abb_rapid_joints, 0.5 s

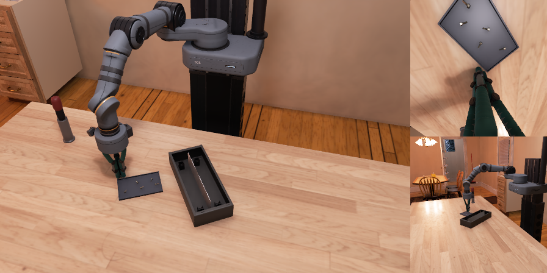R joints 73 -68 73 66 -12 48 -138, 567 -195 14, 0 0 -100, 86 50 0, 5. Torso joints 793. Base. Camera 1294 323 886, -74 -21 -64, -27 96 -1
MoveAbsJ [73.5,-67.9,73.0,65.9,-12.4,48.1,-138.4], vmax, fine, tool0;
g_MoveTo 5.1;
Set_torso [793.4];
Set_base [0.0,0.0,0.0];

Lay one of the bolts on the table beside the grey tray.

g_MoveTo 20.1;
Set_base [0.0,0.1,0.0];
